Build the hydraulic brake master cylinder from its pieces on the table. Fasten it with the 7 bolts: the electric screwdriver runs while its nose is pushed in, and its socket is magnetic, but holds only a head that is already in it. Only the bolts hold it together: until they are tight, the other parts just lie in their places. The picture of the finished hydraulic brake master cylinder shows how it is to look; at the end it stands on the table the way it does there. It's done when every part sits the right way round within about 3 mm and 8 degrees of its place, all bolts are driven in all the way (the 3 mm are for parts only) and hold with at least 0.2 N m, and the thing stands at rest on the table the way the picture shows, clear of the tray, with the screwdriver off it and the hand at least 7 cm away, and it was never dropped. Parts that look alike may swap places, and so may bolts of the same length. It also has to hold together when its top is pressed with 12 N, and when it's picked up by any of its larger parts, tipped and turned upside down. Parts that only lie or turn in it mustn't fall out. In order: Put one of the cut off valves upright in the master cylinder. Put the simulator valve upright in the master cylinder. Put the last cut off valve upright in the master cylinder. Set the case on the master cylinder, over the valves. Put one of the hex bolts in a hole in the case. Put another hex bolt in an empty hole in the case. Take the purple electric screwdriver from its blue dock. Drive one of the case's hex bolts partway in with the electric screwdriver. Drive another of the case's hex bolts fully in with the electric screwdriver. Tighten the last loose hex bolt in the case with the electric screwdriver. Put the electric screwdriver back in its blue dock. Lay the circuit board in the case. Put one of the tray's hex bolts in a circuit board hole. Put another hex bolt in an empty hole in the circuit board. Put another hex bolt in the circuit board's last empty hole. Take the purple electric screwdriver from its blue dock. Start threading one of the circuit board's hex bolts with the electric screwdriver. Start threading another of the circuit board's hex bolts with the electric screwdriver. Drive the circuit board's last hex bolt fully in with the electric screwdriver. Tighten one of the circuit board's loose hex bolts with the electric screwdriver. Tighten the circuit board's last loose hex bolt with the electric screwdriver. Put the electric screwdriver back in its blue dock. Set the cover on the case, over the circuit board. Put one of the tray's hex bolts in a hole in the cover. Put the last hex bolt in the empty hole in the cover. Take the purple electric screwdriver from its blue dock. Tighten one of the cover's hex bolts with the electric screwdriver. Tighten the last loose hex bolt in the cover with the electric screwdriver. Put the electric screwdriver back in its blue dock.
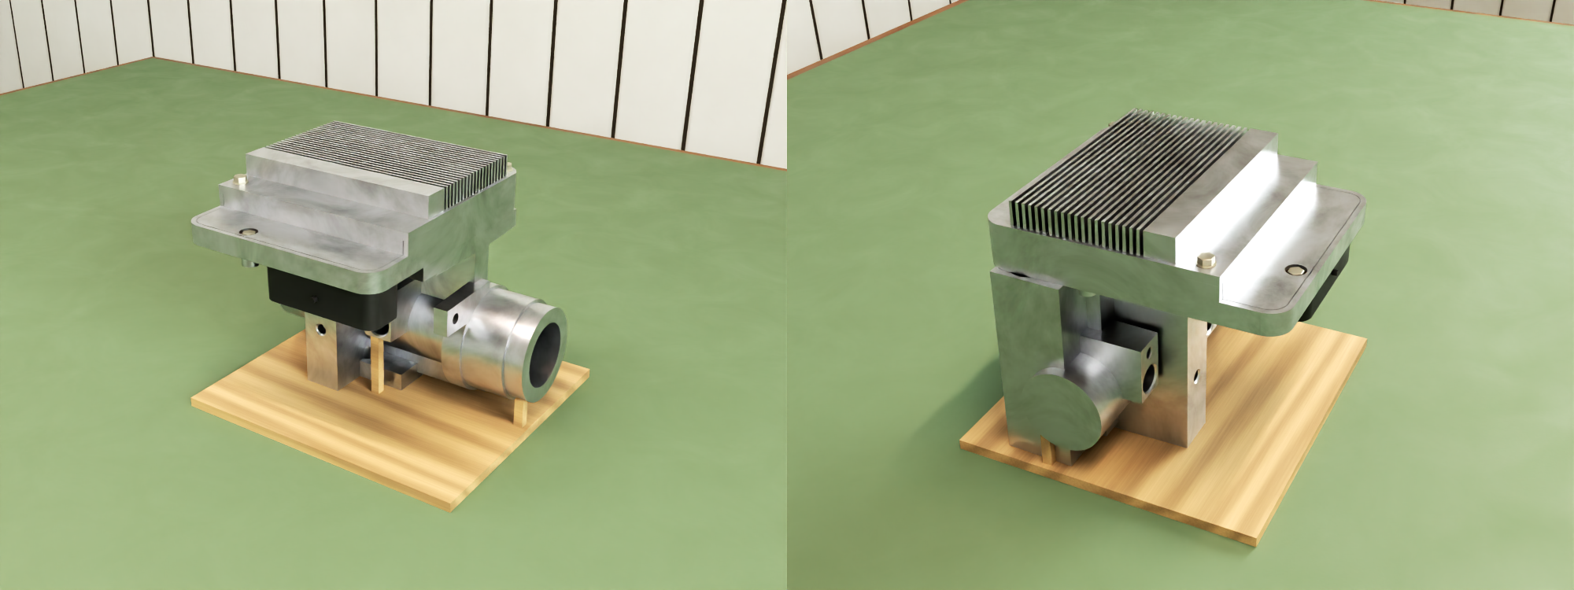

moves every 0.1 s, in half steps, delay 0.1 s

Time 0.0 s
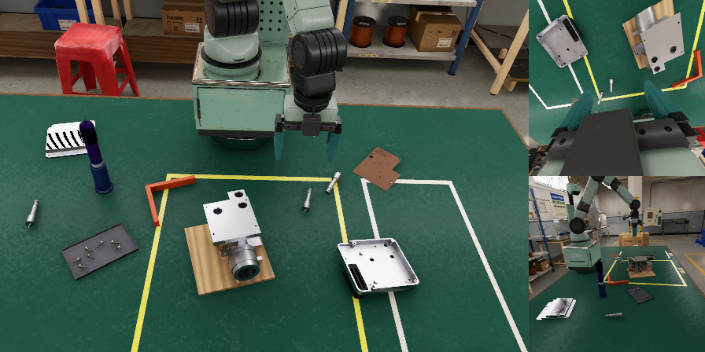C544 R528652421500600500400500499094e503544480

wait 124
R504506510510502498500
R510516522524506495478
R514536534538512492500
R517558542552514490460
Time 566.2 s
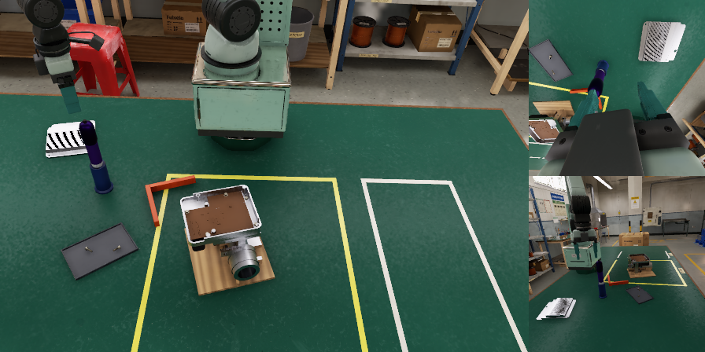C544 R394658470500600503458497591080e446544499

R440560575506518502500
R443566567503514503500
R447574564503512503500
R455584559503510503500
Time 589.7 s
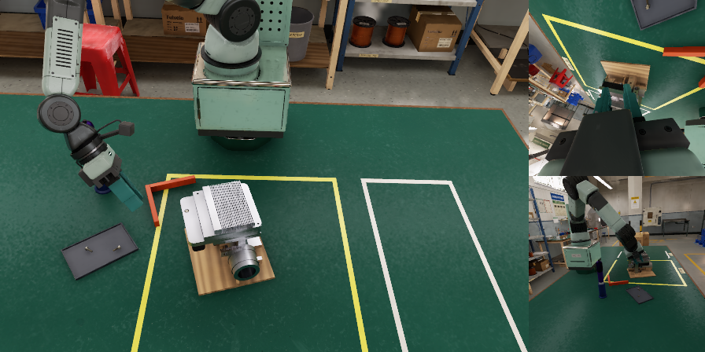C544 R442679408558577475484542589025e421575480

R435526494524540460500
R434530496525538461500
R434538498527536462500
R430548496527534462500
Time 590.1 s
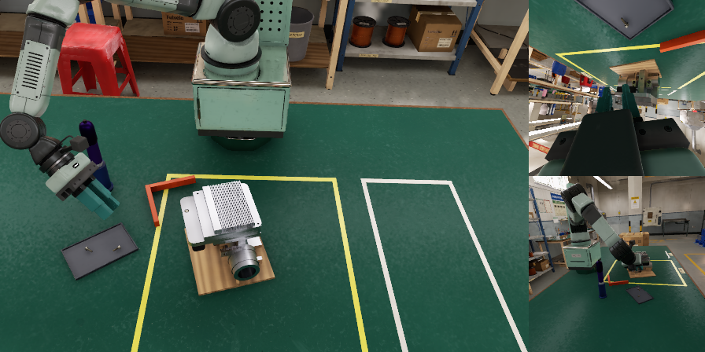C544 R428684407570564469521523595021e412590480

R430562496525526467500
R432572497519520476500
R451576497510510487500
R468576499
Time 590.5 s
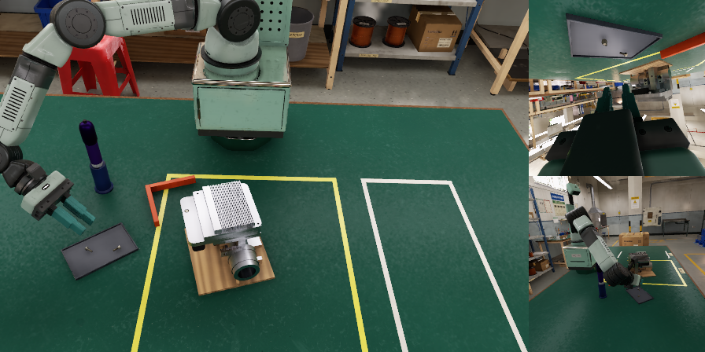C544 R413698406577553465541500591021e407613477

R486558498
R496542498
R501530498
R501524498
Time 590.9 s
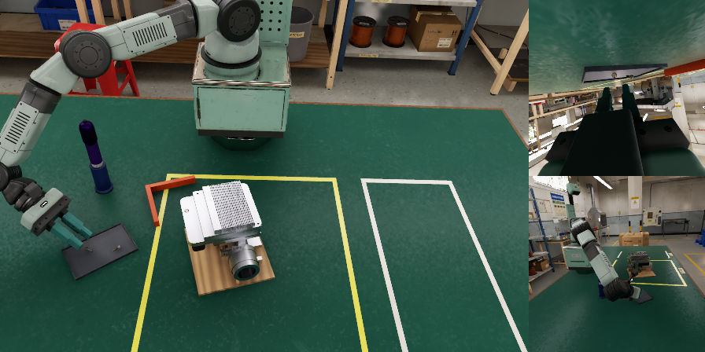C544 R410710406578552465541499591021e408629474

R500514500
hold
R500500500
hold
hold
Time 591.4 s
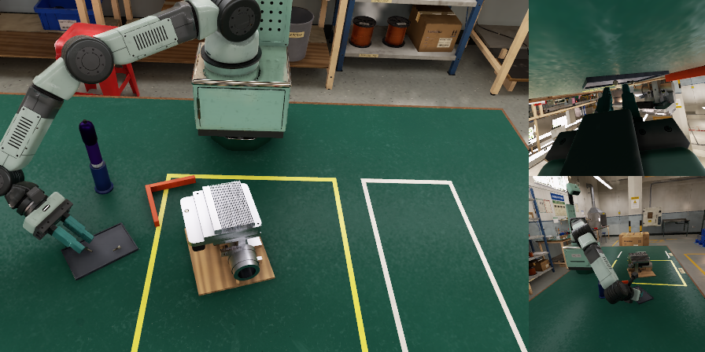C544 R410712406578553465541500591021e409632474

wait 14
R500504500
R501508503500498500500
R501510503
R499510502
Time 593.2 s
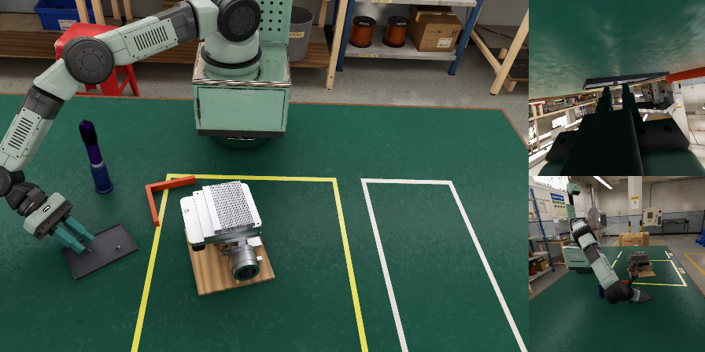C544 R410713406578553466541500591021e409633474

R500510500
R500508500
R500500500
hold
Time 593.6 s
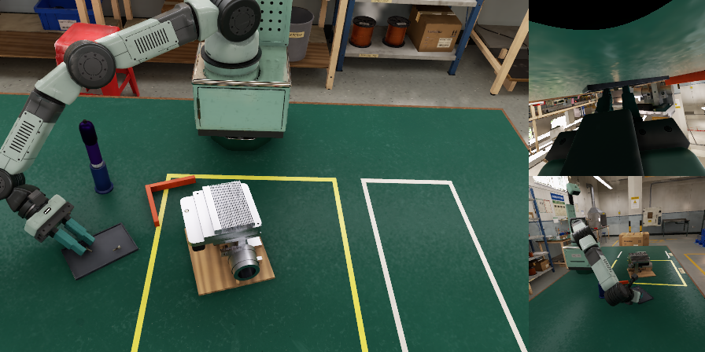C544 R410715406578552466540500592021e410635474

hold
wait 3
R500500500500500500497
hold
R500500500500500500497
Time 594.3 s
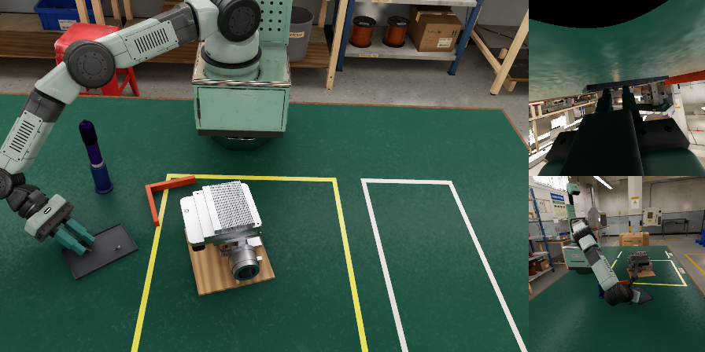C544 R410715406578553466540500592018e409635474

hold
R500500500500500500497
hold
R500500500500500500497
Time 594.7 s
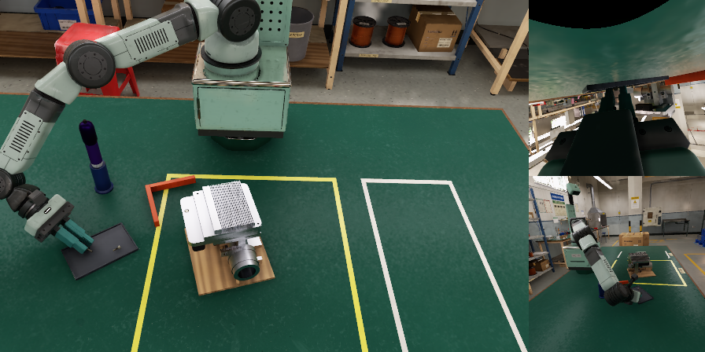C544 R410715406578553466540500592012e409635474

hold
R500500500500500500497
hold
hold
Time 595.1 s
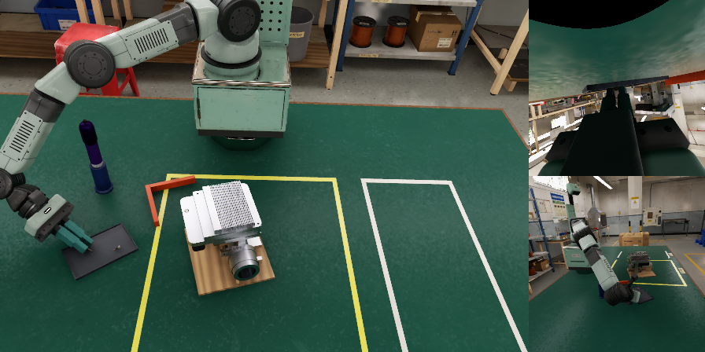C544 R410715406578553466540500592008e409635474

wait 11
R500498500
R501488498
R503472499
R504452500
R511434500499500502500
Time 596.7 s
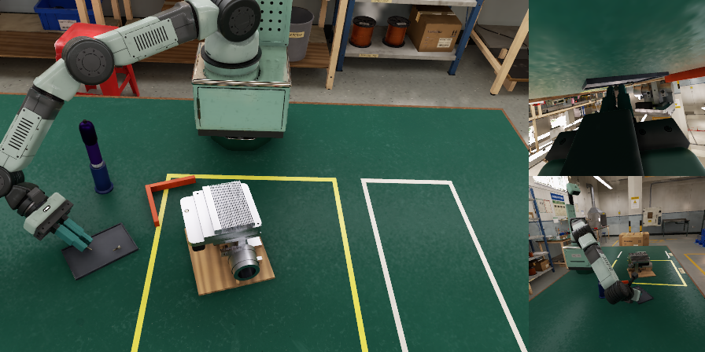C544 R411712406578553466540500592008e409632474

R531422498498498510500
R555418497497494518500
R571428497496492529500
R580438497497492538500
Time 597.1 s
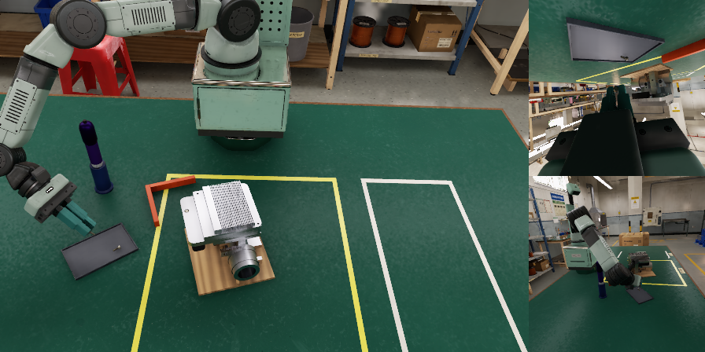C544 R417696406575557466539504592008e409609476

R583450498498488540500
R587456500498486545500
R592462498498486547500
R593466496500484546500
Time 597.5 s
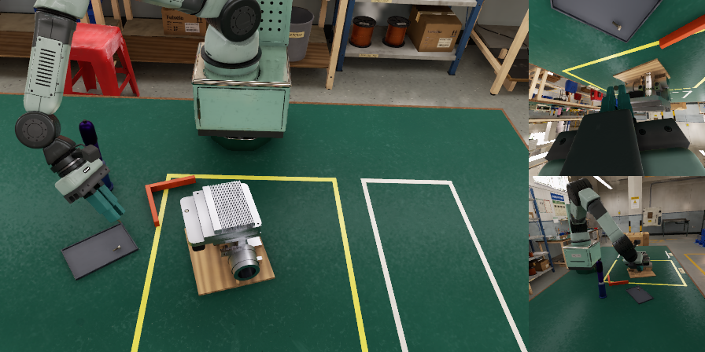C544 R435685405556577470528517595008e421579475

R593470496502482546500
R591474495503482549500
R593478496506482548500e646438469
R595478497506482546500e648452474
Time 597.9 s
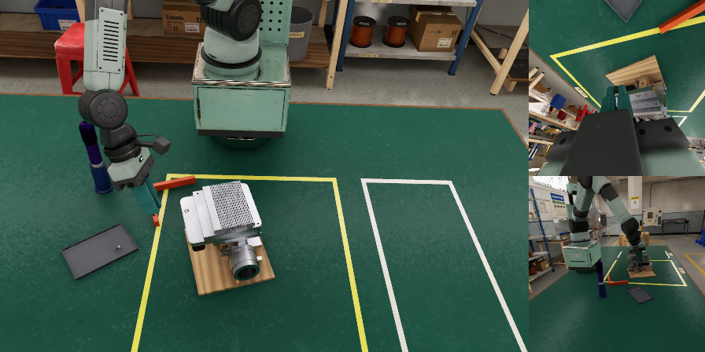C544 R455678404529592475509523597008e447560469

R599480497506480546500e656464481
R597482498509482545500e651480486
R597486498511482541500
R596488495511482541500
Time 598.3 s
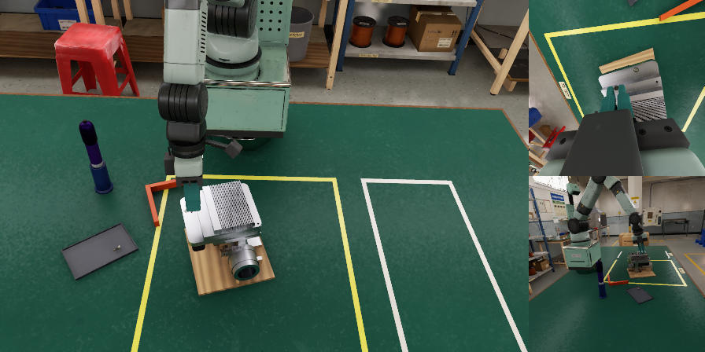C544 R476674404500598482488517598008e479552465

R597492498511484540500e632518497
R599496497511486535500
R588506496509490525500
R581516498506494516500
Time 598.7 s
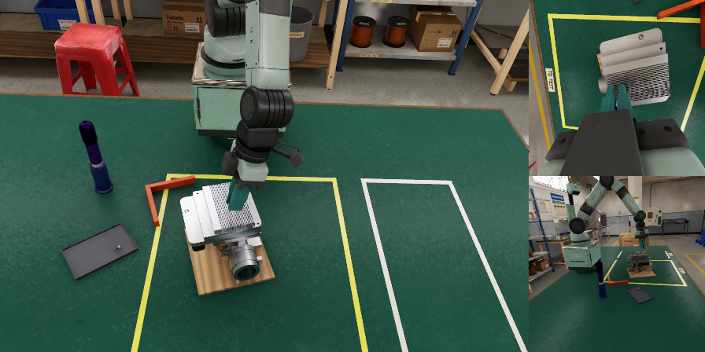C544 R496672403474596488473504596008e506555465

R548524499504498506500
R524528499
R509526499
R504520500
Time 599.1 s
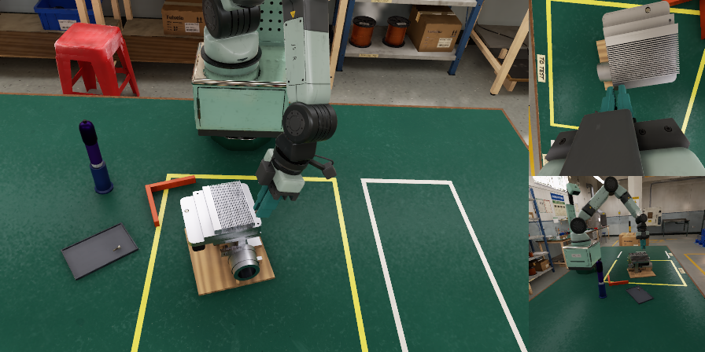C544 R508676403467594491470499595008e517561462

R500512500
hold
hold
R500500500
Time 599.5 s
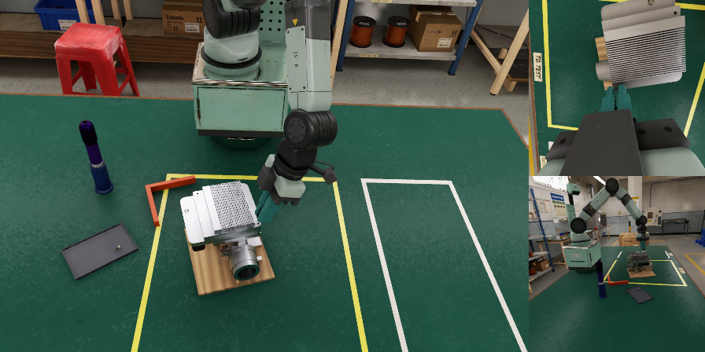C544 R508679403468594491470499595008e517563461

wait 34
R500502500
R500506500
R500508500
R500508500
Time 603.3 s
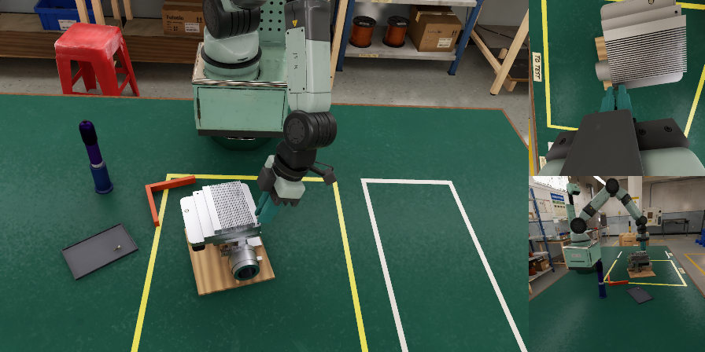C544 R508680403468594491470499595008e518563461

hold
R500502500
R502502501
hold
hold
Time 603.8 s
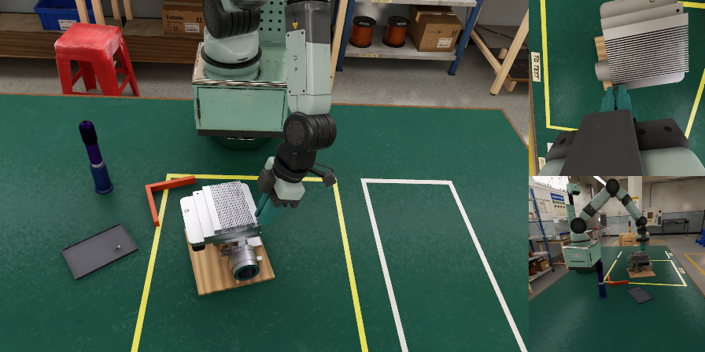C544 R509681403468594491470499595008e518564461

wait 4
R502500501
hold
hold
R500502500
R498504499
R498508499
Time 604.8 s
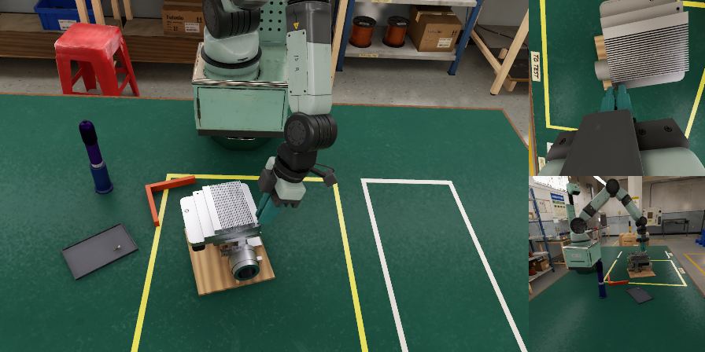C544 R509681403468594491470499595008e518564461

R500500500
hold
hold
hold
